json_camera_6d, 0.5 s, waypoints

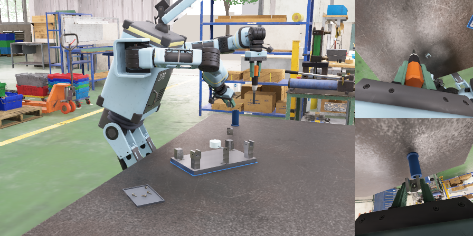R 298 -78 2219, 48 57 67, -73 -15 66, 31. L 404 -225 2061, 0 98 22, -86 11 -50, 30. Base. Camera 558, 0 -97 -22
{"right": {"position": [0.298, -0.078, 2.219], "rotation": [-0.478, 0.808, -0.344, -0.734, -0.152, 0.662], "gripper": 0.031}, "left": {"position": [0.404, -0.225, 2.061], "rotation": [0.513, 0.187, -0.838, -0.859, 0.115, -0.500], "gripper": 0.030}, "base": [0.000, 0.000, 0.000]}

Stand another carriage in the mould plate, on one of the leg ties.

{"right": {"position": [0.297, -0.080, 2.220], "rotation": [-0.477, 0.809, -0.345, -0.733, -0.149, 0.663], "gripper": 0.000}, "left": {"position": [0.402, -0.227, 2.062], "rotation": [0.513, 0.184, -0.839, -0.859, 0.115, -0.500], "gripper": 0.000}, "base": [-0.001, 0.001, 0.000]}
